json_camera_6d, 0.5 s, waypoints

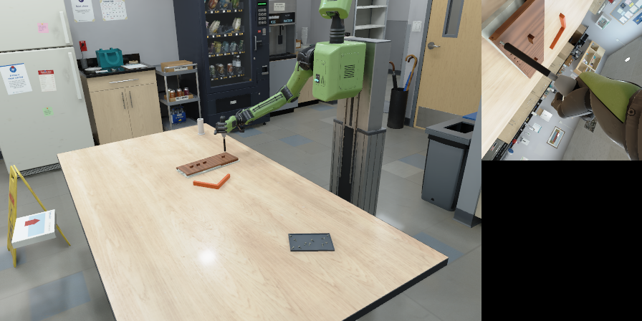R -154 -169 1972, -100 9 2, 2 43 -90, 0, tips 35 63 103, 20 36 70, 5 35 69, -9 32 63. Base. Camera 778, -4 -92 -40
{"arm": {"position": [-0.154, -0.169, 1.972], "rotation": [0.092, 0.899, 0.428, 0.023, 0.427, -0.904], "gripper": 0.000, "thumb": [0.035, 0.063, 0.103], "index": [0.020, 0.036, 0.070], "middle": [0.005, 0.035, 0.069], "ring": [-0.009, 0.032, 0.063]}, "base": [0.000, 0.000, 0.000]}

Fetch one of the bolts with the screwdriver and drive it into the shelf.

{"arm": {"position": [-0.155, -0.170, 1.973], "rotation": [0.095, 0.900, 0.426, 0.034, 0.425, -0.905], "gripper": 0.000, "thumb": [0.034, 0.065, 0.102], "index": [0.021, 0.044, 0.056], "middle": [0.005, 0.045, 0.057], "ring": [-0.011, 0.043, 0.054]}, "base": [0.000, 0.000, -0.001]}
